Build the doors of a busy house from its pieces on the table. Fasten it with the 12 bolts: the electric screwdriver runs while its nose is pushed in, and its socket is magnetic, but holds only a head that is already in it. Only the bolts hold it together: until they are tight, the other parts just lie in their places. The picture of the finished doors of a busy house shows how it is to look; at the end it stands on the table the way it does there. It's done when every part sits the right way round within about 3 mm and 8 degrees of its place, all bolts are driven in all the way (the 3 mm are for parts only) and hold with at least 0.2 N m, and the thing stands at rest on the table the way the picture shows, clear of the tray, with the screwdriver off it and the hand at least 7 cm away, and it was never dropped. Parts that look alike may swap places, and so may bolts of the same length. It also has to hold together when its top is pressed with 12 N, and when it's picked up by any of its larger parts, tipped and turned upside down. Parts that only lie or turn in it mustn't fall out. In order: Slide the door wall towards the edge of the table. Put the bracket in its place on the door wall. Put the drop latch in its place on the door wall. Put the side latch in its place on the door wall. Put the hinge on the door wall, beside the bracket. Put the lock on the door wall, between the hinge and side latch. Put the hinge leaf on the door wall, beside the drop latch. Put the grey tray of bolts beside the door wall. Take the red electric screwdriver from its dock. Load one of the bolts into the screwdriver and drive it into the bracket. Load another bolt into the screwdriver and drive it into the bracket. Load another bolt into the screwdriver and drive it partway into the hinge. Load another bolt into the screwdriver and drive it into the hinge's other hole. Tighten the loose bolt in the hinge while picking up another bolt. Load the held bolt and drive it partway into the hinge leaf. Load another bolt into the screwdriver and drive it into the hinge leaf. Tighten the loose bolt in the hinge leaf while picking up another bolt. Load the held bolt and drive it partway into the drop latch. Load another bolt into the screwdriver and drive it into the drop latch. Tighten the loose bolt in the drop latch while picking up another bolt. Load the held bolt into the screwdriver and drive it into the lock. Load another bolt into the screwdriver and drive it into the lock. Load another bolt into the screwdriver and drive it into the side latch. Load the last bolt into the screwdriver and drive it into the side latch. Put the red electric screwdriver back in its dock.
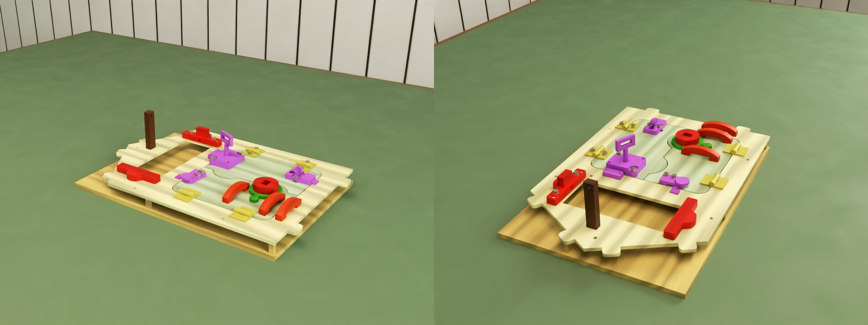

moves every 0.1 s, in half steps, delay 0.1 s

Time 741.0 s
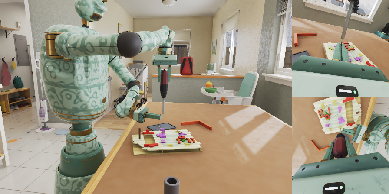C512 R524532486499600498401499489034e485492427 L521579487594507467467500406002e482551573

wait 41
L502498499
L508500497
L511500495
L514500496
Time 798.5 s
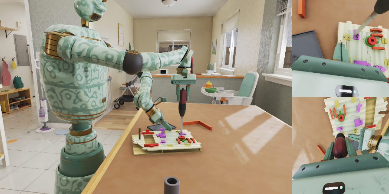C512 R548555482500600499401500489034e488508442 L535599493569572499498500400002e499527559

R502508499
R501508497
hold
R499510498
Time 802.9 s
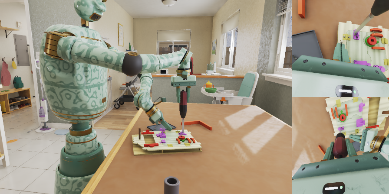C512 R548557482503600499401503489034e487510441 L535599493569572499498500400002e499527559

hold
hold
hold
hold
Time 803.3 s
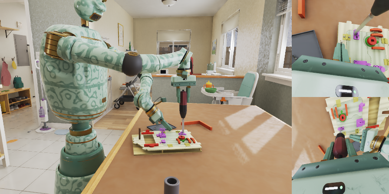C512 R548557482503600499401503489034e487510441 L535599493569572499498500400002e499527559

hold
hold
hold
hold
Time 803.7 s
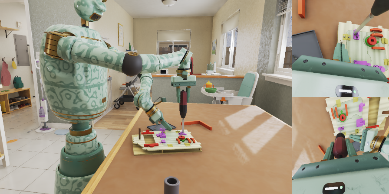C512 R548557482503600499401503489034e487510441 L535599493569572499498500400002e499527559

hold
R494508499
R494506499
R496502498
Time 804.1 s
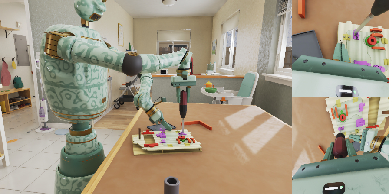C512 R548557482503600499401503489034e487510441 L535599493569572499498500400002e499527559

R496500498
R496500501
hold
hold
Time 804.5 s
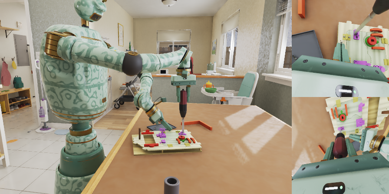C512 R548556482503600499401503489034e487509441 L535599493569572499498500400002e499527559

hold
hold
hold
hold
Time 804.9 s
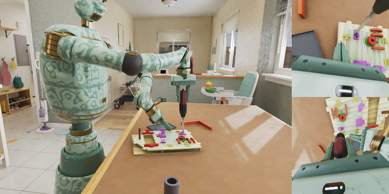C512 R548556482503600499401503489034e487509441 L535599493569572499498500400002e499527559

hold
R496506498
R496510498
hold
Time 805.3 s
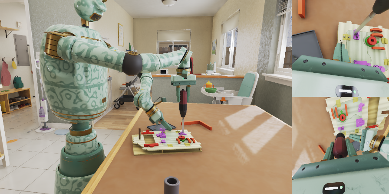C512 R548556482503600499401503489034e487509441 L535599493569572499498500400002e499527559

hold
R496510501
hold
R494510499
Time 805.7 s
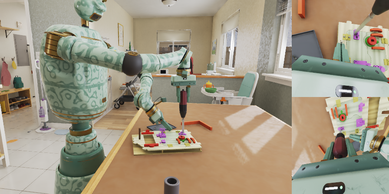C512 R548557482503600499401503489034e487509441 L535599493569572499498500400002e499527559

R496510498
hold
hold
hold
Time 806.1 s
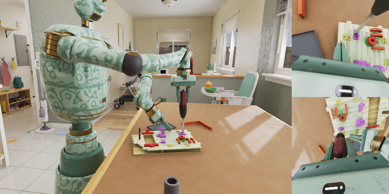C512 R548557482503600499401503489034e487510441 L535599493569572499498500400002e499527559

hold
Re501510512
R494510499
R494512499
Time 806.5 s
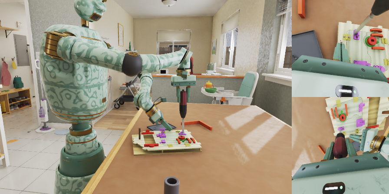C512 R548557482503600499401503489034e487510441 L535599493569572499498500400002e499527559

hold
hold
R497512499
hold
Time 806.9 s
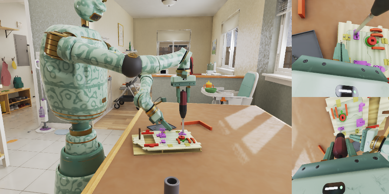C512 R548557482503600499401503489034e487511441 L535599493569572499498500400002e499527559

hold
hold
hold
hold
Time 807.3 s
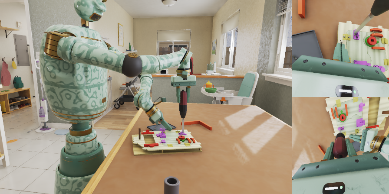C512 R548557482503600498401503489034e487511442 L535599493569572499498500400002e499527559

hold
hold
hold
hold
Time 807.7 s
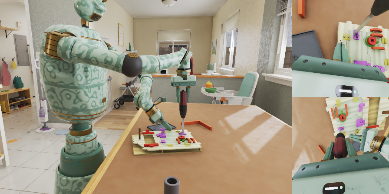C512 R548557482503600498401503489034e487511442 L535599493569572499498500400002e499527559

R494512499
hold
hold
hold
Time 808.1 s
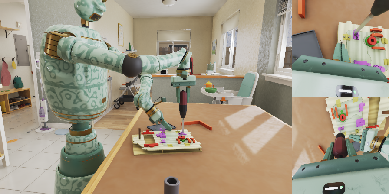C512 R548557482503600498401503489034e487511442 L535599493569572499498500400002e499527559

hold
hold
hold
hold
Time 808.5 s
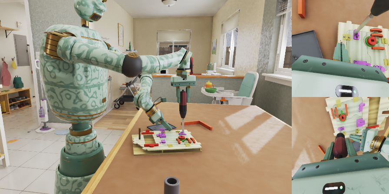C512 R548557482503600498401503489034e487511442 L535599493569572499498500400002e499527559

hold
hold
hold
hold
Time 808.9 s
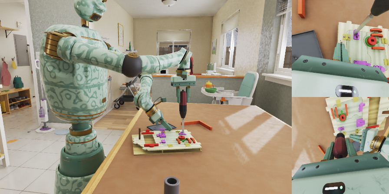C512 R548557482503600499401503489034e487511442 L535599493569572499498500400002e499527559

hold
hold
hold
hold
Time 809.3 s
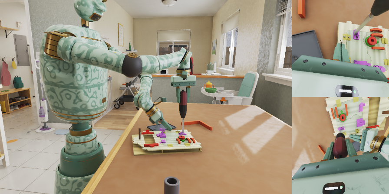C512 R548557482503600499401503489034e487511442 L535599493569572499498500400002e499527559

R496510498
R496506498
R496502498
R497500499
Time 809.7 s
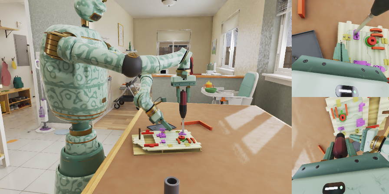C512 R548557482503600499401503489034e487511441 L535599493569572499498500400002e499527559

R497500499
R496498498
hold
hold
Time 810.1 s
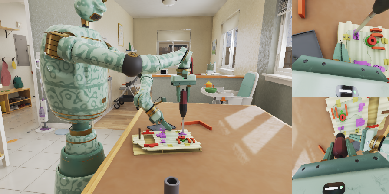C512 R548556482503600499401503489034e487510441 L535599493569572499498500400002e499527559

hold
hold
hold
hold
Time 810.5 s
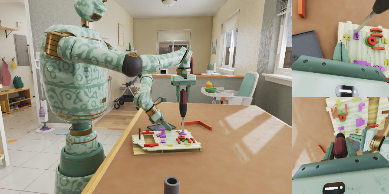C512 R548556482503600499401503489034e487510441 L535599493569573499498500400002e499527559

R497502499
R497508499
R497512499
hold
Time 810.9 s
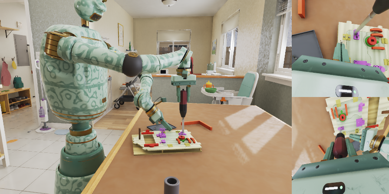C512 R548556482503600499401503489034e487510442 L535599493569572499498500400002e499527559

R496508498
R496510498
hold
hold
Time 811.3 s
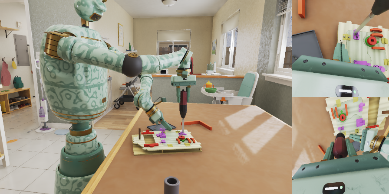C512 R548557482503600499401503489034e487511442 L535599493569572499498500400002e499527559

hold
hold
hold
hold
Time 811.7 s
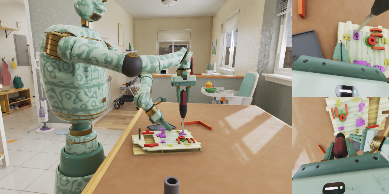C512 R548557482503600499401503489034e487511442 L535599493569572499498500400002e499527559

hold
R496510498
hold
hold
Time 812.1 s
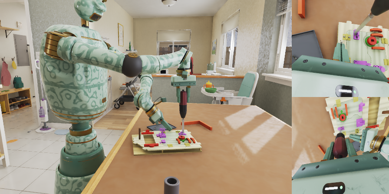C512 R548557482503600499401503489034e487511442 L535599493569572499498500400002e499527559

R496510498
R496512498
hold
hold
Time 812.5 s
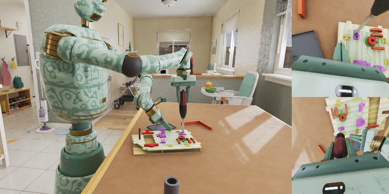C512 R548557482503600499401503489034e487511442 L535599493569572499498500400002e499527559

hold
hold
hold
hold
